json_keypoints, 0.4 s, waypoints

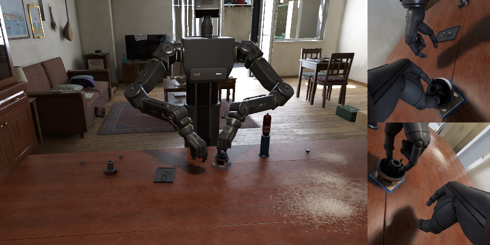R 549 -110 63, 0 1 -100, 64 76 0, 20, tips 13 17 104, 12 62 105, 6 36 62, -9 34 56, -18 33 50. L 495 1 66, 1 -6 -100, -72 69 -4, 17, tips 12 -19 105, 13 -59 105, 5 -36 59, -8 -34 52, -18 -34 48. Base. Camera 1563 -251 582, -94 8 -33, 8 100 -1
{"right": {"points": [549.2, -110.2, 182.7, 536.4, -124.8, 62.7, 562.0, -94.4, 62.8], "thumb": [12.5, 16.7, 104.0], "index": [12.5, 61.7, 105.0], "middle": [5.6, 36.4, 62.0], "ring": [-8.5, 33.6, 55.7], "little": [-18.2, 33.0, 50.2]}, "left": {"points": [493.8, 8.2, 185.3, 481.3, 14.1, 64.7, 507.8, -11.2, 66.3], "thumb": [12.0, -18.7, 104.5], "index": [12.6, -59.3, 105.2], "middle": [5.4, -36.5, 59.0], "ring": [-8.3, -34.5, 52.4], "little": [-18.0, -33.8, 47.6]}, "base": [0.0, 0.0, 0.000]}

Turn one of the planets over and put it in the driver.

{"right": {"points": [549.3, -110.1, 182.7, 536.3, -124.9, 62.7, 562.2, -94.1, 62.8], "middle": [5.6, 36.6, 61.5], "ring": [-8.6, 33.5, 55.6], "little": [-18.1, 33.0, 50.3]}, "left": {"points": [494.3, 8.1, 188.7, 481.3, 14.5, 68.0, 508.8, -11.8, 69.7], "thumb": [13.0, -17.7, 104.5], "index": [12.6, -59.8, 105.2], "middle": [5.4, -36.5, 61.9], "ring": [-8.3, -34.5, 54.2], "little": [-18.0, -32.8, 49.6]}, "base": [-0.1, -0.2, 0.000]}
